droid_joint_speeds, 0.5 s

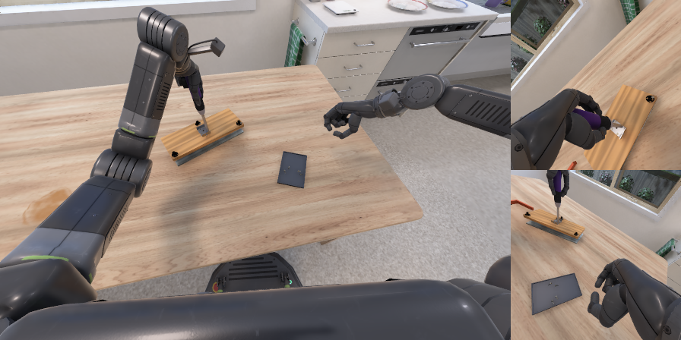R joints 112 71 -116 104 112 -41 -2, 482 -271 154, -13 28 -95, 87 49 2, 2, tips 17 35 106, 18 59 107, 6 43 74, -10 40 66, -22 39 60. L joints 66 12 -29 84 19 -106 29, 615 150 204, -7 4 -100, -99 -9 7, 23, tips 17 -28 123, 24 -65 125, 7 -66 125, -10 -43 57, -22 -42 51. Torso joints 241. Base. Head -3 53. Camera 109 -7 555, 53 -3 -85, -6 -100 0

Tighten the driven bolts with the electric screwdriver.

[0.00, 0.00, 0.00, 0.00, 0.00, 0.00, 0.00, 0.99, 0.000, 0.000, 0.000, 0.000, 0.000, 0.000, 0.000, 0.000, 0.000, 0.000, 0.000, 0.000, 0.000, 0.000, 0.000, -0.25, 0.15, 0.25, 0.34, 0.14, 0.13, 0.04, 0.92, 0.000, 0.000, 0.000, 0.000, 0.000, 0.000, 0.000, 0.000, 0.000, 0.000, 0.000, 0.000, 0.000, 0.000, 0.000, 0.000, 0.000, 0.000, 0.000, 0.00, 0.00]
